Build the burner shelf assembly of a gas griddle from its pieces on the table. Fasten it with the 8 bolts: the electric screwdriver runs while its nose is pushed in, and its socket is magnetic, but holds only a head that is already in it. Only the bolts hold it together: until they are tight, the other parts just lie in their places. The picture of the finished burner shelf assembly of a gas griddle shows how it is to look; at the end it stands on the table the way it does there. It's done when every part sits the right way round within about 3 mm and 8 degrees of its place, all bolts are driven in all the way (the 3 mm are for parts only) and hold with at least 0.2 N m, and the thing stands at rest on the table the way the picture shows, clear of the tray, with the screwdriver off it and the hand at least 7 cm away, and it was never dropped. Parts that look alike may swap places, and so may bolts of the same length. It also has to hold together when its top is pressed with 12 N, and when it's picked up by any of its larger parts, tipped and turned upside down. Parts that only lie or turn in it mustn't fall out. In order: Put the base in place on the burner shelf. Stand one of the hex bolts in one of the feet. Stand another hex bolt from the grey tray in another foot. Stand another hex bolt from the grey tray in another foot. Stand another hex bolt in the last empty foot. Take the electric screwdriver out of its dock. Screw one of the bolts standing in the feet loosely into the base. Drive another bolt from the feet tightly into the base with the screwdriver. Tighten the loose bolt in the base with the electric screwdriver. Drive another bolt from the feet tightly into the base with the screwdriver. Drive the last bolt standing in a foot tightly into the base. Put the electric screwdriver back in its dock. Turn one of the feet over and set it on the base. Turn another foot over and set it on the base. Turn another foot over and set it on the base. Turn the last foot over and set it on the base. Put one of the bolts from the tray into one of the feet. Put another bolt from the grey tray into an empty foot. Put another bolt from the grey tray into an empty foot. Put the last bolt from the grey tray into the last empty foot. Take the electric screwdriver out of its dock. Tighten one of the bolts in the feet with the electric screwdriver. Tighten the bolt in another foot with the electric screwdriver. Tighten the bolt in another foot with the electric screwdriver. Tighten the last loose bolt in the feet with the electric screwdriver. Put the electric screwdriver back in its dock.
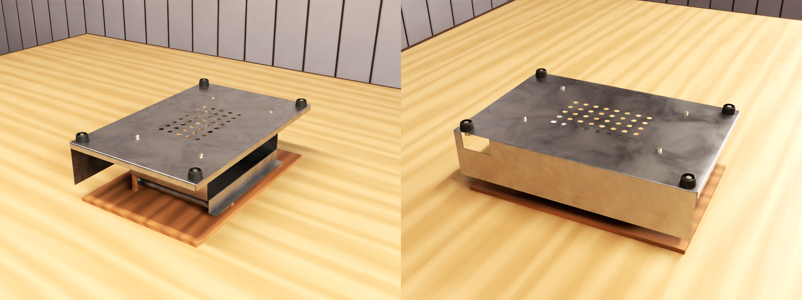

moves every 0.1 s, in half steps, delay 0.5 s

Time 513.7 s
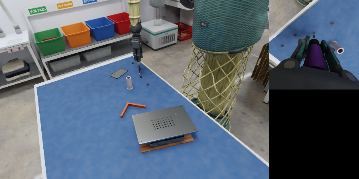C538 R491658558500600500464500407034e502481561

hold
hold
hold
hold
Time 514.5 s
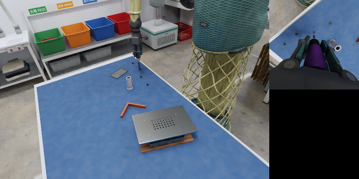C538 R491651558500600500464500407034e510474559

R511496431502486502500 B500500557
R513496445500490502500 B500500560
R509496469498494500500 B500500555
R500496502498500500500 B500500544
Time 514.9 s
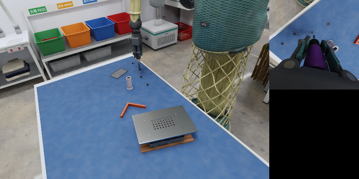C538 R492651548500600499470499405034e511474551

R489498531498506500500 B500500527
R481498554500510498500
R478496564500512498500
R481496554500510500500
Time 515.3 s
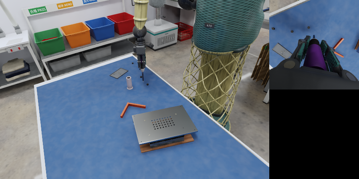C538 R499651514500600500492500400034e520475525

R491498531500506502500
R499498512
R500496504500502500500
hold
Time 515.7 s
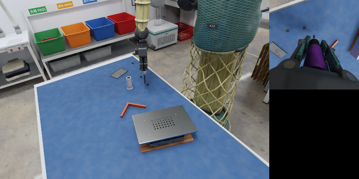C538 R500651512500600500494500400034e520475519

hold
hold
hold
hold
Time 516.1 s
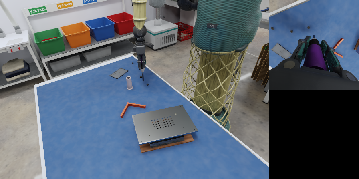C538 R498651519500600500490500400034e515474526

hold
hold
hold
hold
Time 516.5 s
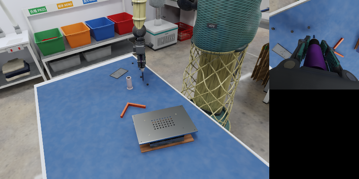C538 R498651519500600499490499401034e514474527

hold
hold
hold
hold
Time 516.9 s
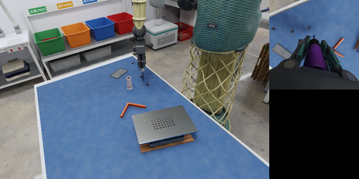C538 R498651519500600499490499401034e514474526

hold
hold
hold
hold
hold
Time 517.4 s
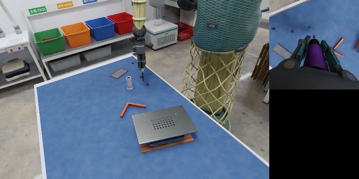C538 R498651519500600499490499401034e514474526

R503494494
R512488477500496500500
R522482454500488500500
R532476433500476500500
R536472420500458500500
R538470418500436500500
R536470418498420500500
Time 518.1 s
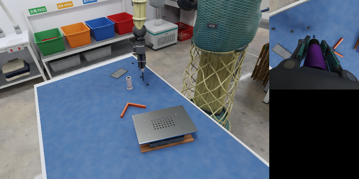C538 R498650518500600499490499401034e515474526

R535472422498414500500
R533472424500412500500
R533472424500412500500
R535474424498410500500
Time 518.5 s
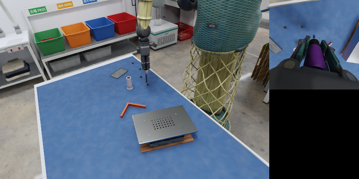C538 R505646503500600500515500401034e528471517

R535476428498412500500
R533478426500412500500
R533482424500412500500
R535486422498412500500
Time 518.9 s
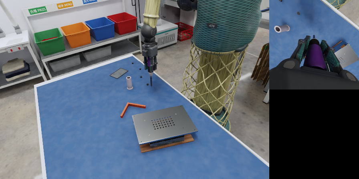C538 R512640486500600500572500431034e540469512

R535488422498412498500e485512493
R535490422500412498500
R534492420500412500500
R534496420498414500500
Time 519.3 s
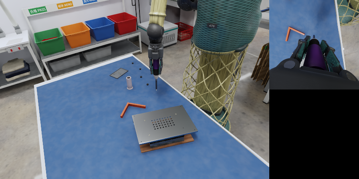C538 R519635470500600500600500492034e544467511

R533500422498414500500
R533504422498412500500
R533506422500412498500
R534506420500414498500
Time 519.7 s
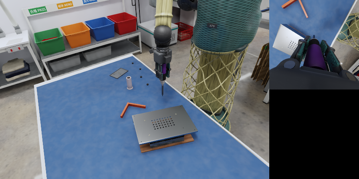C538 R527633452501600501583499556034e541470509

R536506416498418498500
R540506414498426500500
R540506414498444500500
R538506418500464498500
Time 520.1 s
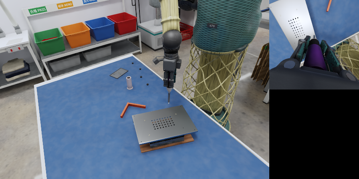C538 R534634435500600501529499596034e534477504

R533506430500482498500
R525508449498494500500
R515514470
R509514487
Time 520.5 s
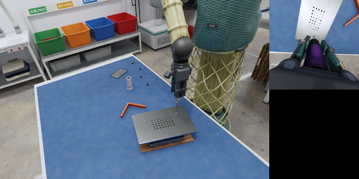C538 R543636414500600501467499594034e526492495

R502506496
hold
hold
hold
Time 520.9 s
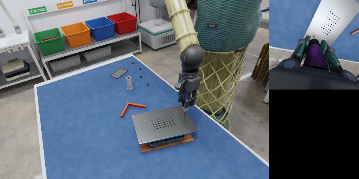C538 R548639402500600502458499591034e527499489

hold
hold
hold
hold
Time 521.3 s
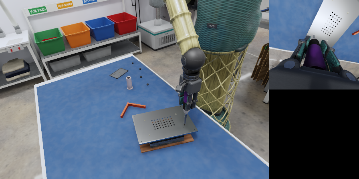C538 R548640401500600501459499591034e528501487

hold
hold
hold
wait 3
R500500500
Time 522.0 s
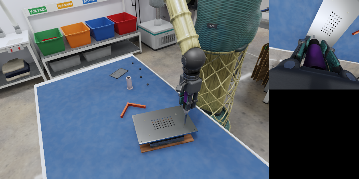C538 R548640401500600501459499591034e528501487

R498506498
R498510496
R495512494498500500500
R496508496
hold
R500498500
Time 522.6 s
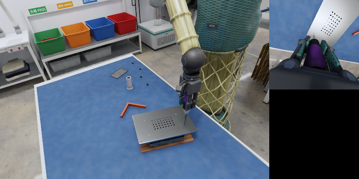C538 R548641401500600501459499591034e528502486

hold
hold
hold
hold
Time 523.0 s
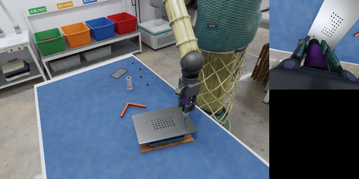C538 R547643400500600500459500591034e528503486

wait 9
R498498502
hold
R500500500
R502502500
hold
R500500502
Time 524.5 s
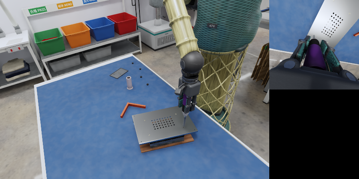C538 R547644400500600500459500591034e528503485

R498500502
R498500502
R500500500
R502502498
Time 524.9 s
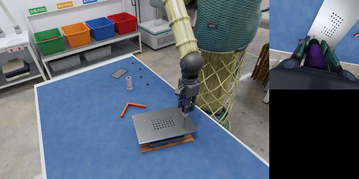C538 R547644400500600500459500591034e528504485

hold
R502500500
R502500502
R500500502
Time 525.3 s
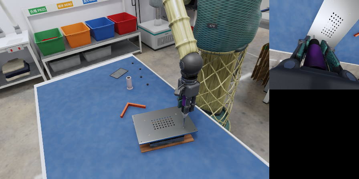C538 R547645400500600500459500591034e527504485

R500502502
hold
R500500500
hold
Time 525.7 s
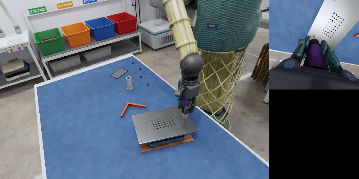C538 R547646400500600500459500591034e528505485

hold
hold
hold
hold
hold
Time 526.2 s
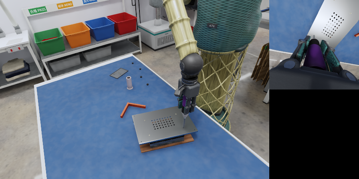C538 R547646400500600500459500591034e527504485

hold
Re516494494
hold
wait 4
R502498502
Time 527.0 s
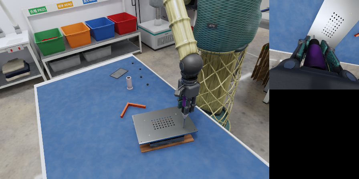C538 R547646400500600500459500591034e529504484

R500498502
R498500502
R496500500
R496500498
